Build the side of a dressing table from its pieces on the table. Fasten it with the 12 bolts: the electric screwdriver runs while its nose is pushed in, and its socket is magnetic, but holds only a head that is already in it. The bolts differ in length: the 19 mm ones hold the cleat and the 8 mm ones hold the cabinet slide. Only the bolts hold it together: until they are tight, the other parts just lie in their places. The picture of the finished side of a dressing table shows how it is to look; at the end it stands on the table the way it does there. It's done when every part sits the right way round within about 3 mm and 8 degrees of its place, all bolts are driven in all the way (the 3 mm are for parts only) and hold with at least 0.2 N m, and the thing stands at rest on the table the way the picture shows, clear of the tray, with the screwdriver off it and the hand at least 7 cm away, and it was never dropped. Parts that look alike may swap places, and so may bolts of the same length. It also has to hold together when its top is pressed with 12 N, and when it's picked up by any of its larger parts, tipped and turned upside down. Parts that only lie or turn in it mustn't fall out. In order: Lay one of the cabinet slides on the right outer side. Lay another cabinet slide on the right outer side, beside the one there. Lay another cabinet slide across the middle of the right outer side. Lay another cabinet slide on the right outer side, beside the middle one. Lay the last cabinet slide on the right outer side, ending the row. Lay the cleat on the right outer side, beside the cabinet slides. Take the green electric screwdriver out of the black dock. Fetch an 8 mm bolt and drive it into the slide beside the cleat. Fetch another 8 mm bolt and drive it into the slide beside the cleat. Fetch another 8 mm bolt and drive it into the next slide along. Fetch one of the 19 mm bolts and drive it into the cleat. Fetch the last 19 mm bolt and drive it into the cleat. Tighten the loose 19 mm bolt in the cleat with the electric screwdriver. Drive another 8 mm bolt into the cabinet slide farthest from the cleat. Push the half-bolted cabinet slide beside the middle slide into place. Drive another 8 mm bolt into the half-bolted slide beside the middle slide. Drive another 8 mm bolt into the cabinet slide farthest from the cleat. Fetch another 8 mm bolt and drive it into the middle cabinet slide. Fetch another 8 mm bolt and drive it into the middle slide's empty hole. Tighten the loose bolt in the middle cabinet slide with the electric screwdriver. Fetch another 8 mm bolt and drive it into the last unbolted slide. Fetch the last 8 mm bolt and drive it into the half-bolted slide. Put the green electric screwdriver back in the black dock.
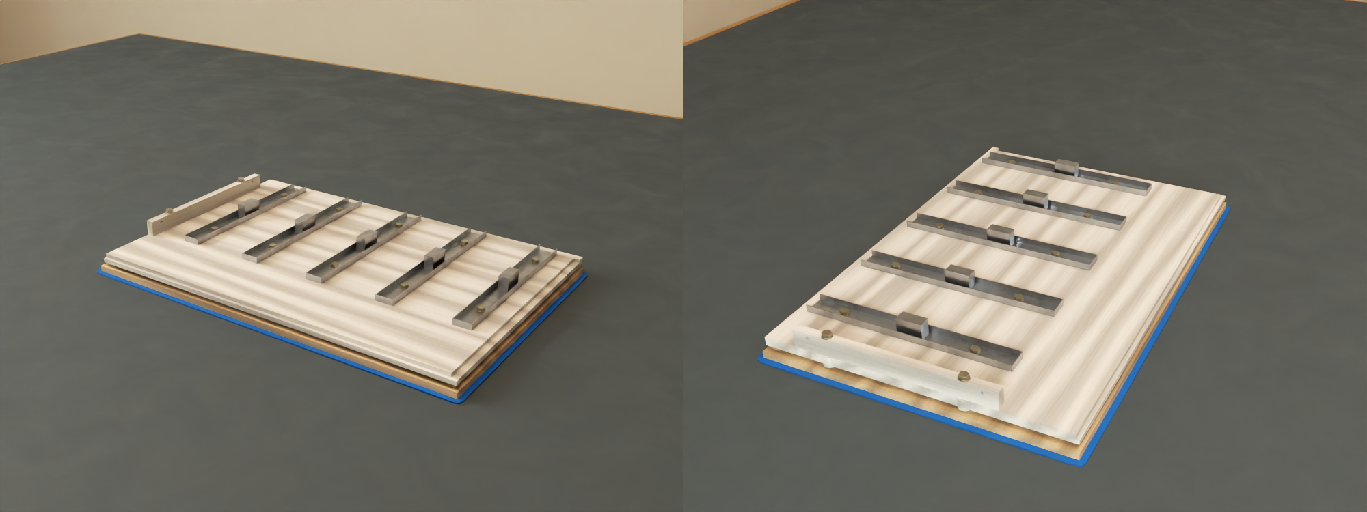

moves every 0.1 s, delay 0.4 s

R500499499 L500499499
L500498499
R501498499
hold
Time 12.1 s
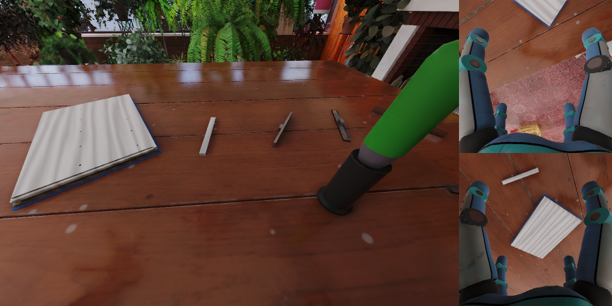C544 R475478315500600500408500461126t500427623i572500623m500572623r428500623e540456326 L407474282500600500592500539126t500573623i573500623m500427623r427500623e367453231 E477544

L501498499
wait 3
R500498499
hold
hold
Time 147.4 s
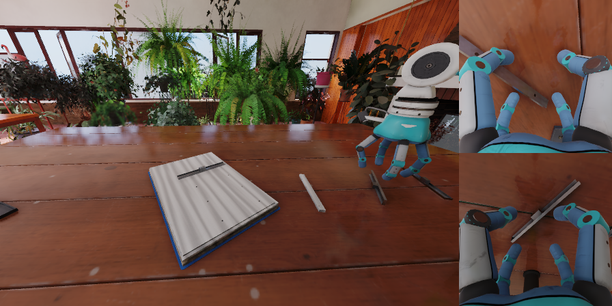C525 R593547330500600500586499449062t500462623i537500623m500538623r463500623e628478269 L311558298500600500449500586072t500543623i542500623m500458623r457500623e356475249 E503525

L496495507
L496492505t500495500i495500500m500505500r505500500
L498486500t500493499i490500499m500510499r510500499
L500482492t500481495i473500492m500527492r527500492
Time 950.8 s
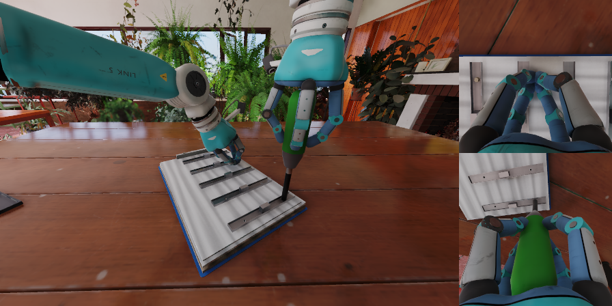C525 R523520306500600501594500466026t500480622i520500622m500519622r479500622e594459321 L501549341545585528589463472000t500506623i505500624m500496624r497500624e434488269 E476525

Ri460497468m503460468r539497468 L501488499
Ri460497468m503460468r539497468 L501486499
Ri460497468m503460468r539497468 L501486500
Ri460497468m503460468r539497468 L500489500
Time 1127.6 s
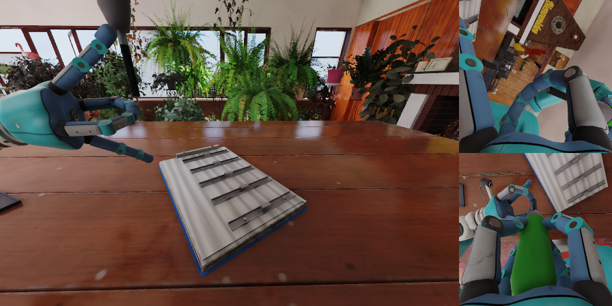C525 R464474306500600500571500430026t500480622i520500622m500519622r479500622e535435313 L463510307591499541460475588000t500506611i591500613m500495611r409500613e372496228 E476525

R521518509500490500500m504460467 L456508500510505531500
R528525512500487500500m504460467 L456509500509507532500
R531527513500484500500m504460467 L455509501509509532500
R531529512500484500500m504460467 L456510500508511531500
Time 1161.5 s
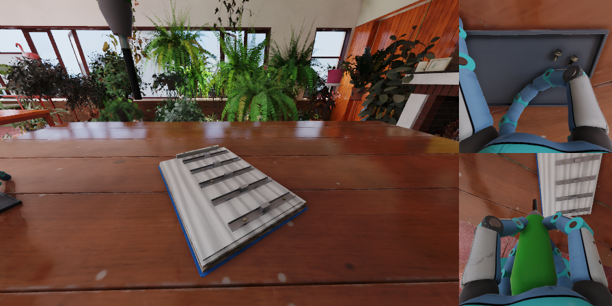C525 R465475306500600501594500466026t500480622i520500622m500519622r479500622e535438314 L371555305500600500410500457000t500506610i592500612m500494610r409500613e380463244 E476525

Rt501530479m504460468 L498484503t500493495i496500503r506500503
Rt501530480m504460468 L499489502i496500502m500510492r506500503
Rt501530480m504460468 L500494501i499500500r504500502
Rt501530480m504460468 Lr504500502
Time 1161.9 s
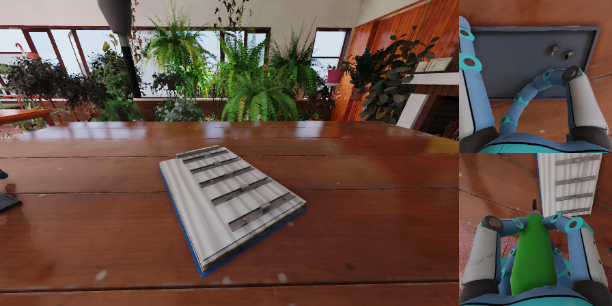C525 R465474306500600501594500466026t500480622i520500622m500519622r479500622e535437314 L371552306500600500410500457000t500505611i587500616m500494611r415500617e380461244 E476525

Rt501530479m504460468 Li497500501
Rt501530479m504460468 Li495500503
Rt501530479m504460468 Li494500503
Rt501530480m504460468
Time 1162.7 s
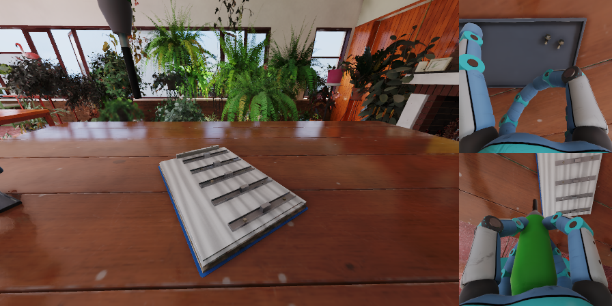C525 R465475306500600501594500466026t500480622i520500622m500519622r479500622e535438314 L370547307500600500410500457000t500505611i577500621m500494611r424500621e380459244 E476525

Rt501530480m504460468
Rt501530480m504460468
Rt501530479m504460468
Rt501530479m504461468
Rt501530479m504461468
Rt501530479m504460468
Rt501530479m504460468
Rt501530479m504460468
Rt501530480m504460468
Rt501530480m504460468
Rt501530479m504461468
Rt501530479m504461468
Rt501530479m504460468
Rt501530480m504460468
Rt501530480m504460468
Rt501530479m504461468
Rt501530479m504461468
Rt501530479m504461468
Rt501530480m504460468
Rt501530480m504460468
Rt501530479m504461468
Rt501530479m504461468
Rt501530479m504461468
Rt501530480m504460468
Rt501530480m504460468
Rt501530479m504461468
Rt501530479m504461468
Rt501530479m504461468
Rt501530480m504461468
Rt501530480m504461468
Rt501530479m504461468
Rt501530479m504461468
Rt501530479m504461468
Rt501530479m504461468
Rt501530480m504461468 L500495499
Rt501530480m504461468 L500486499
Rt501530479m504461468 L502477499500501500500
Rt501530479m504461468 L506473498501503498500
Rt501530479m504461468 L511474498503506495500
Rt501530480m504461468 L518481498505512491500
Rt501530480m504461468 L524487497507517487500
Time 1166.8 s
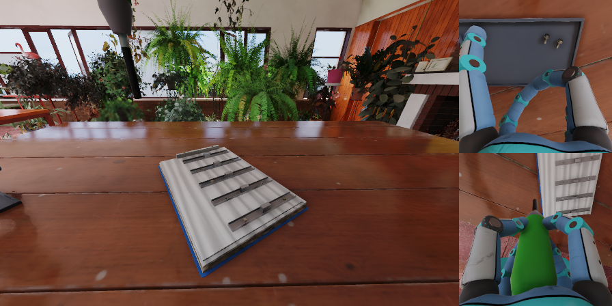C525 R465475306500600501594500466026t500480622i520500622m500519622r479500622e535438314 L370545307500600500410500457000t500505611i575500622m500494611r424500621e380458243 E476525

Rt501530479m504461468 L526491496509519486500
Rt501530479m504461468 L527492496511519487500
Rt501530479m504461468 L528492496512518487500
Rt501530480m504461468 L529492496513518487500
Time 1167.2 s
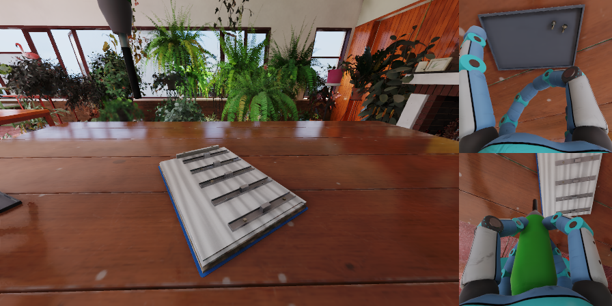C525 R465475306500600501594500466026t500480622i520500622m500519622r479500622e535438314 L375535307508600504406509467000t500505611i575500622m500494611r424500621e378452238 E476525

Rt501530480m504461468 L529493496513517488500
Rt501530479m504461468 L528493497514516488500
Rt501530479m504461468 L528492497516516488500
Rt501530479m504461468 L527492497517516489500
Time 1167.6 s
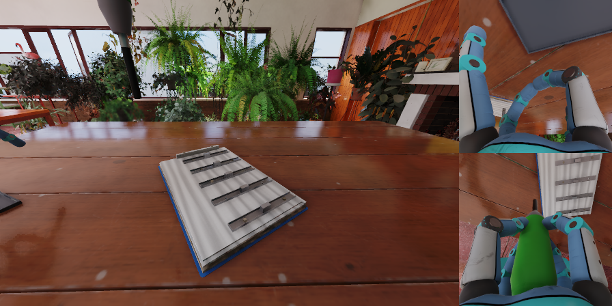C525 R465475306500600501594500466026t500480622i520500622m500519622r479500622e535438314 L387532306530594514405531497000t500505611i575500622m500494611r424500621e372454231 E476525

Rt501530480m504461468 L528493497517515490500
Rt501530480m504461468 L528493497518514490500
Rt501530479m504461468 L528493496519514490500
Rt501530479m504461468 L528493496520513491500
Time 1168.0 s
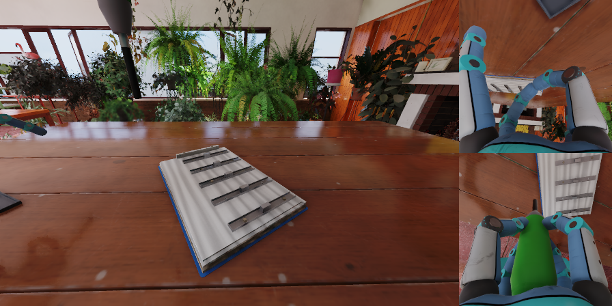C525 R465475306500600501594500466026t500480622i520500622m500519622r479500622e535438314 L401529305551583523415544529000t500505611i575500622m500494611r424500621e368460224 E476525

Rt501530479m504461468 L529493496521511491500
Rt501530480m504461468 L529493496521510491500
Rt501530480m504461468 L529492496521510491500
Rt501530479m504461468 L529492497522509491500t500494495
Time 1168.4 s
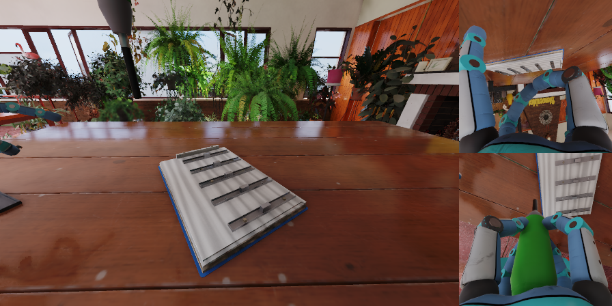C525 R465475306500600501594500466026t500480622i520500622m500519622r479500622e535438314 L413526304568566530432543559000t500505611i575500622m500494611r424500621e365468220 E476525

Rt501530479m504461468 L530493497523507492500
Rt501530479m504461468 L529494496523506492500
Rt501530480m504461468 L528493496523505492500
Rt501530480m504461468 L528493497524504492500
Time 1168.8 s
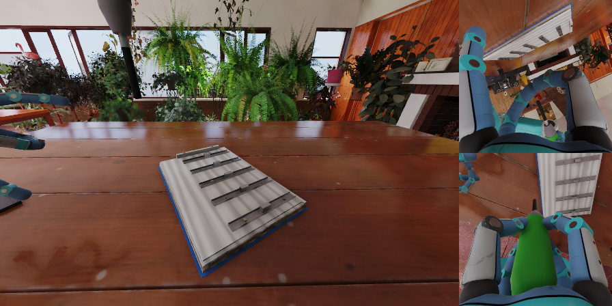C525 R465475306500600501594500466026t500480622i520500622m500519622r479500622e535438314 L426523303581546536448528581000t500505611i575500622m500494611r424500621e363479217 E476525

Rt501530479m504461468 L528494498523503493500
Rt501530479m504461468 L526495499521501494500
Rt501530479m504461468 L524495501516500495500
Rt501530480m504461468 L524496503510500497500
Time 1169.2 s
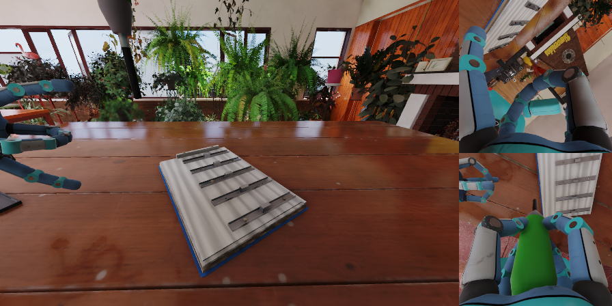C525 R465475306500600501594500466026t500480622i520500622m500519622r479500622e535438314 L439520302589522540458503591000t500505611i575500622m500494611r424500621e365495215 E476525

Rt501530480m504461468 L525496506505500498500
Rt501530479m504461468 L525497508
Rt501530479m504461468 L521497507
Rt501530479m504461468 L515498505
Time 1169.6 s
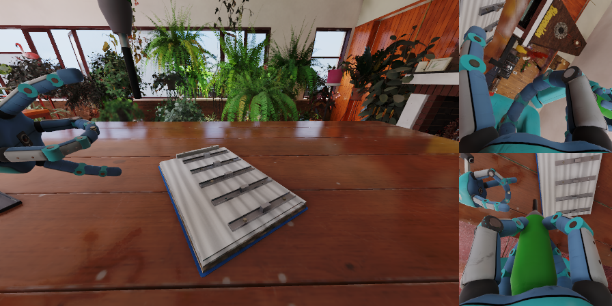C525 R465475306500600501594500466026t500480622i520500622m500519622r479500622e535438314 L451517303591501541460479589000t500505611i575500622m500494611r424500621e372511215 E476525

Rt501530480m504461468 L507498502
Rt501530480m504461468 L502499500
Rt501530479m504461468
Rt501530479m504461468
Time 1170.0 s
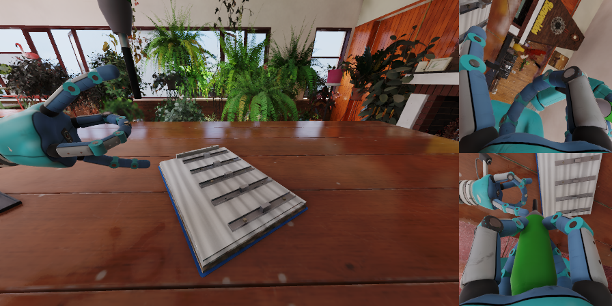C525 R465475306500600501594500466026t500480622i520500622m500519622r479500622e535438314 L461516306591498541460476588000t500505611i575500622m500494611r424500621e377514221 E476525

Rt501530479m504461468
Rt501530480m504461468
Rt501530480m504461468
Rt501530479m504461468
Rt501530479m504461468
Rt501530479m504461468
Rt501530480m504461468
Rt501530480m504461468
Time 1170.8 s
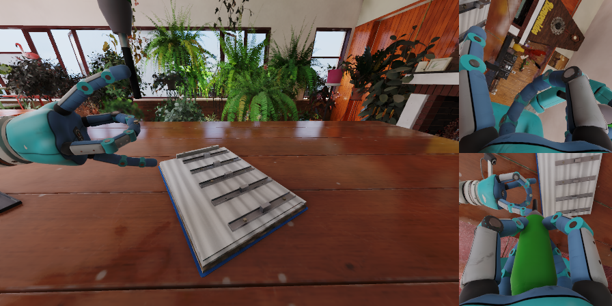C525 R465475306500600501594500466026t500480622i520500622m500519622r479500622e535438314 L463516307591498541460476588000t500505611i575500622m500494611r424500621e377514222 E476525

Rt501530479m504461468
Rt501530479m504461468
Rt501530479m504461468
Rt501530480m504461468
Rt501530480m504461468
Rt501530479m504461468
Rt501530479m504461468
Rt501530479m504461468
Rt501530480m504461468
Rt501530480m504461468
Rt501530479m504461468
Rt501530479m504461468
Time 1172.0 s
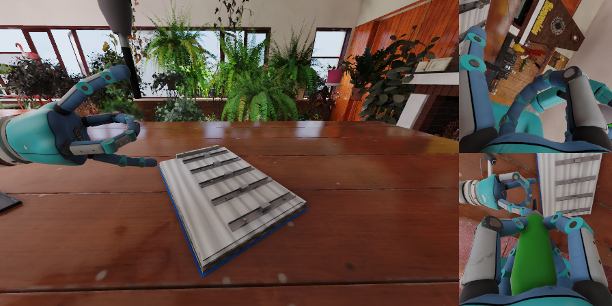C525 R465475306500600501594500466026t500480622i520500622m500519622r479500622e535438314 L463516307591498541460476588000t500505611i575500622m500494611r424500621e377514222 E476525

Rt501530479m504461468
Rt501530480m504461468
Rt501530480m504461468
Rt501530479m504461468
Rt501530479m504461468
Rt501530479m504461468
Rt501530480m504461468
Rt501530480m504461468
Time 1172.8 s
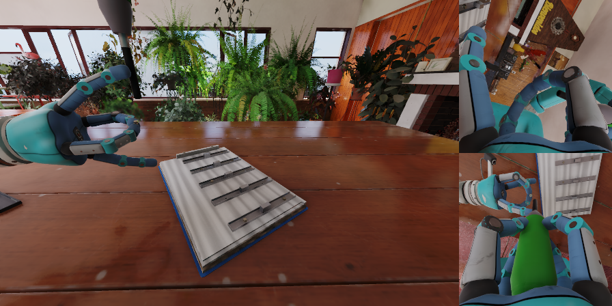C525 R465475306500600501594500466026t500480622i520500622m500519622r479500622e535438314 L463516307591498541460476588000t500505611i575500622m500494611r424500621e377514222 E476525

Rt501530479m504461468
Rt501530479m504461468
Rt501530479m504461468
Rt501530480m504461468
Rt501530480m504461468
Rt501530479m504461468
R500497499500498500500t501530479m504461468 L501494499
R500497499500495500500t501530479m504461468 L501489498
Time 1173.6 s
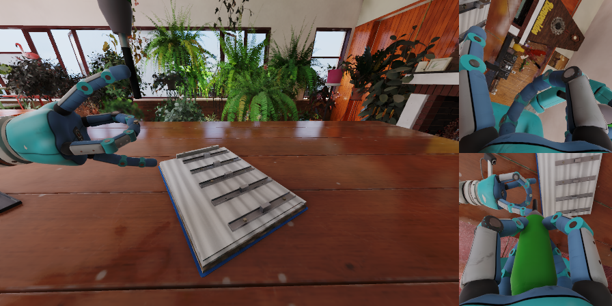C525 R465475306500600501594500466026t500480622i520500622m500519622r479500622e535438314 L463516307591498541460476588000t500505611i575500622m500494611r424500621e377514222 E476525

R501498499500495500500t501530480m504461468 L501488498
R501498499500496500500t501530480m504461468 L501490498
R501498499500497500500t501530479m504461468 L501493499
Rt501530479m504461468
Rt501530479m504461468
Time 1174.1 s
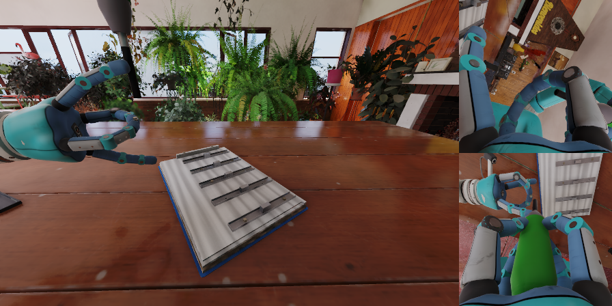C525 R465474306500600501595500469026t500480622i520500622m500519622r479500622e535438314 L463514307591498541460476588000t500505611i575500622m500494611r424500621e377513223 E476525

R500497499t501530480m504461468
Rt501530480m504461468
Rt501530480m504461468
Rt501530479m504461468
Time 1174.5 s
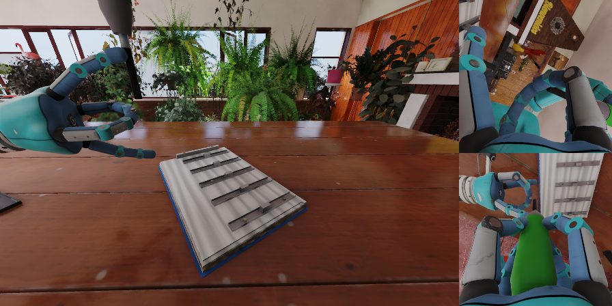C525 R465475306500600500596500473026t500480622i520500622m500519622r479500622e535438314 L463512307591498541460476588000t500505611i575500622m500494611r424500621e376511223 E476525

Rt501530479m504461468
Rt501530480m504461468
Rt501530480m504461468
Rt501530480m504461468
Rt501530479m504461468
Rt501530479m504461468
Rt501530479m504461468
Rt501530480m504461468
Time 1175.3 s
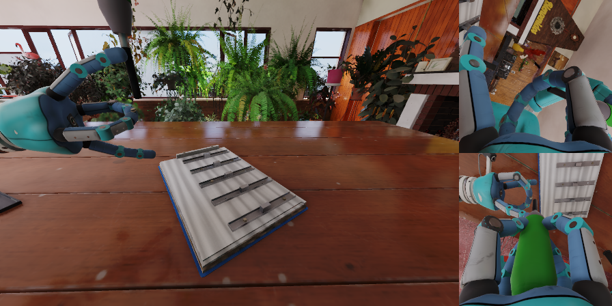C525 R465475306500600500596500473026t500480622i520500622m500519622r479500622e535438314 L463512307591498541460476588000t500505611i575500622m500494611r424500621e376511223 E476525

Rt501530480m504461468
Rt501530480m504461468
Rt501530479m504461468
Rt501530479m504461468
Rt501530480m504461468
Rt501530480m504461468
Rt501530480m504461468
Rt501530479m504461468
Rt501530479m504461468
Rt501530480m504461468
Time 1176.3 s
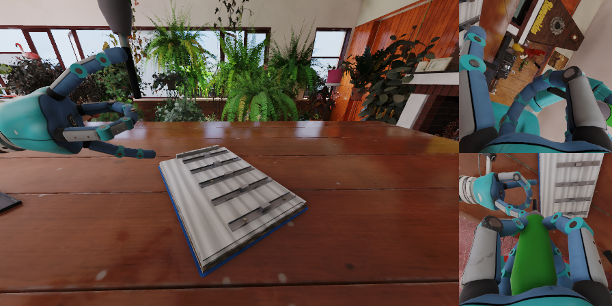C525 R465475306500600500596500473026t500480622i520500622m500519622r479500622e535438314 L463512307591498541460476588000t500505611i575500622m500494611r424500621e376511223 E476525

Rt501530480m504461468
Rt501530480m504461468
Rt501530479m504461468
Rt501530479m504461468
Rt501530479m504461468
Rt501530480m504461468
Rt501530480m504461468
Rt501530480m504461468
Rt501530479m504461468
Rt501530479m504461468
Rt501530480m504461469 L502497499
Rt501530480m504461468 L505494500
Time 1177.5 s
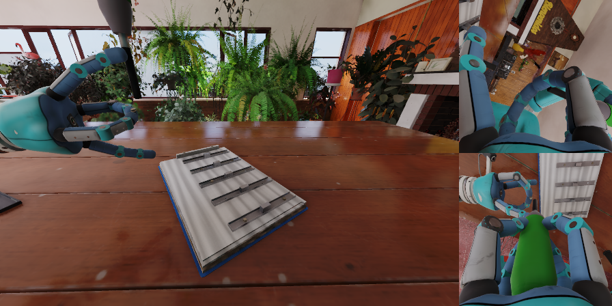C525 R465475306500600500596500473026t500480622i520500622m500519622r479500622e535438314 L463512307591498541460476588000t500505611i575500622m500494611r424500621e376511223 E476525

Rt501530480m504461468 L506492501
Rt501530479m504461468 L505492501
Rt501530480m504461469 L504493500
Rt501530480m504461469 L502493499
Rt501530480m504461468 L501494499
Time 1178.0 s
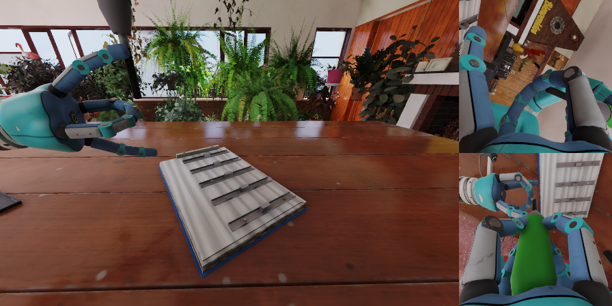C525 R465475306500600500596500473026t500480622i520500622m500519622r479500622e535438314 L464511307591498541460476588000t500505611i575500622m500494611r424500621e376511224 E476525

Rt501530479m504461468
Rt501530479m504461468 L500498500
Rt501530479m504461468 L500497500
Rt501530480m504461469
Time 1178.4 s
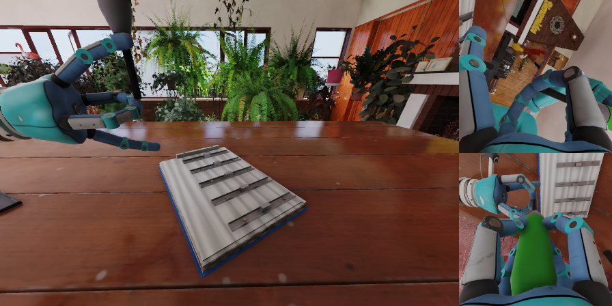C525 R465475306500600500596500473026t500480622i520500622m500519622r479500622e535438314 L465508307591498541460476588000t500505611i575500622m500494611r424500621e376509225 E476525

Rt501530479m504461468
Rt501530479m504461468
Rt501530479m504461468
Rt501530479m504461468
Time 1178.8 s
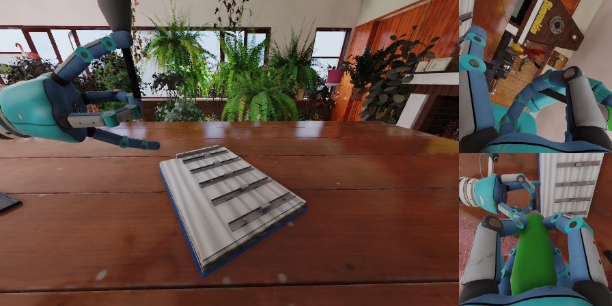C525 R465474306500600500596500473026t500480622i520500622m500519622r479500622e535438314 L465508308591498541460476588000t500505611i575500622m500494611r424500621e376509226 E476525

Rt501530479m504461468
Rt501530479m504461468
Rt501530479m504461468
Rt501530479m504461468
Rt501530479m504461468
Rt501530479m504461468
Rt501530479m504461468
Rt501530479m504461468 Lt500495496m500509493
Rt501530479m504461468 L501497499t500497498m500507495
Rt501530479m504461468 L501497498t500498498i501500499m500505496
Rt501530480m504461469 Lt500498499i503500498m500504497r498500499
Rt501530480m504461468 L501498498t500499499i506500497m500503498r495500498
Rt501530479m504461468 Li508500496r493500496
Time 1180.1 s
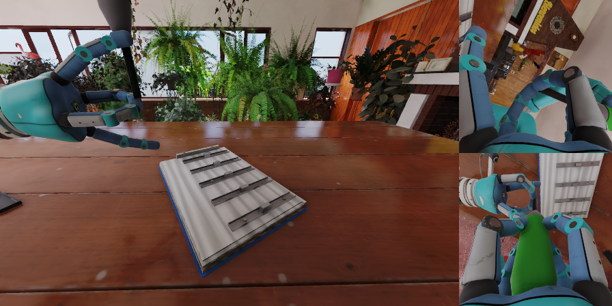C525 R465474306500600501596500473026t500480622i520500622m500519622r479500622e535438314 L465508308591498541460476588000t500505611i575500622m500494611r424500621e376509226 E476525

Rt501530479m504461468 Li508500496m500502498r492500496
Rt501530479m504461468 Li507500496m500501499r492500496
Rt501530479m504461468 Li506500496r493500496
Rt501530480m504461469 Li505500496r496500497
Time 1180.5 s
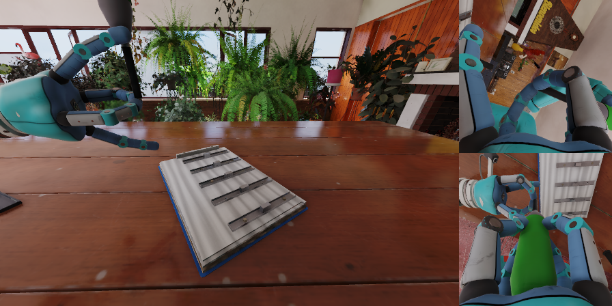C525 R465474306500600501596500473026t500480622i520500622m500519622r479500622e535438314 L465507307591498541460476588000t500506611i579500620m500494611r421500620e376509226 E476525

Rt501530480m504461469 Li504500497r495500496
Rt501530479m504461468 L500500499i504500498
Rt501530479m504461468 L500502499t500499500i503500498r494500495
Rt501530480m504461469 L500503499
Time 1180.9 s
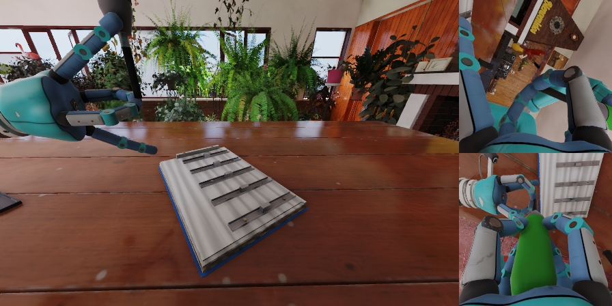C525 R465474306500600500596500473026t500480622i520500622m500519622r479500622e535438314 L465507307591498541460476588000t500506611i587500615m500494611r412500615e376509225 E476525

Rt501530480m504461469 L500503500r497500497
Rt501530479m504461468 L500505500i501500499
Rt501530479m504461468 L500506500m500501500
Rt501530480m504461469 L501504499
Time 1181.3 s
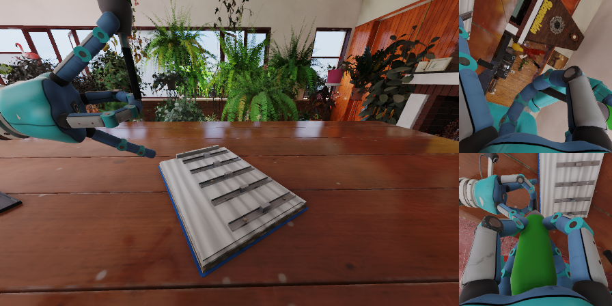C525 R465475306500600500596500473026t500480622i520500622m500519622r479500622e535438314 L465508307591498541460476588000t500506611i592500612m500494611r409500613e376509225 E476525

Rt501530480m504461469 L501501499
Rt501530480m504461469
Rt501530480m504461469
Rt501530480m504461469
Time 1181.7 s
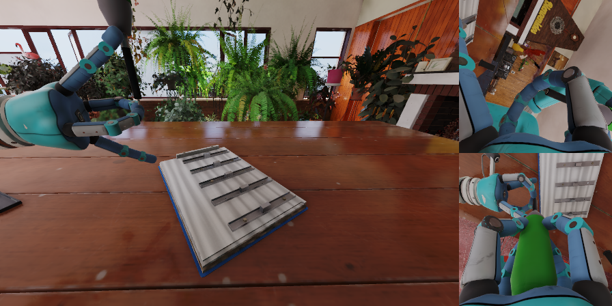C525 R465475306500600500596500473026t500480622i520500622m500519622r479500622e535438314 L465511308591498541460476588000t500505611i592500612m500494611r410500614e377511225 E476525

Rt501530480m504461469
Rt501530480m504461469
Rt501530480m504461469
Rt501530480m504461469
Rt501530480m504461469
Rt501530480m504461469
Rt501530480m504461469
Rt501530480m504461469
Rt501530480m504461469
Rt501530480m504461469
Rt501530480m504461469
Rt501530480m504461469
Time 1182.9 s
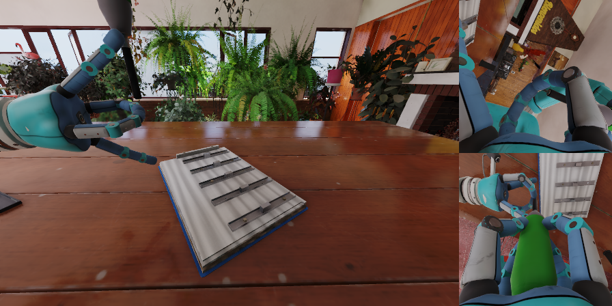C525 R465475306500600500596500473026t500480622i520500622m500519622r479500622e535438314 L465511308591498541460476588000t500505611i593500611m500494611r410500614e377511225 E476525

Rt501530480m504461469 L495499497i501500500r496500496e496495498
Rt501530480m504461469 L486499493t500503500i502500499m500498500r495500496
Rt501530480m504461469 L475499489501501502500t500506500i503500498m500495500
Rt501530480m504461469 L465500486502501504500t500506500i502500498m500494500r495500496
R505500501t501530480m504461469 L459502487504501511500r497500497
